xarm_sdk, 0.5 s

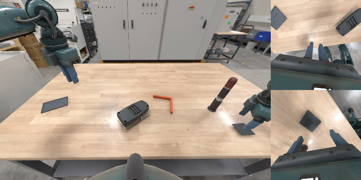R 398 -530 845, 0 0 -100, -84 54 0, 92. L 451 250 1046, 0 0 -100, -38 -93 0, 19. Base. Head 0 39. Camera 115 0 1262, 78 0 -63, 0 -100 0
right.set_servo_cartesian([397.7, -530.0, 844.8, 179.8, 0.1, -122.8])
right.set_gripper_position(709)
left.set_servo_cartesian([451.0, 250.2, 1045.9, 179.8, 0.1, -22.2])
left.set_gripper_position(145)
base.move(0.0, 0.0, 0.0)
head.move(0.0, 38.9)

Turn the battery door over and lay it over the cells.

right.set_servo_cartesian([394.1, -557.9, 831.0, 179.8, -0.1, -166.8])
left.set_servo_cartesian([451.0, 250.4, 1045.8, 179.8, 0.1, -22.2])
base.move(0.1, -0.1, 0.0)
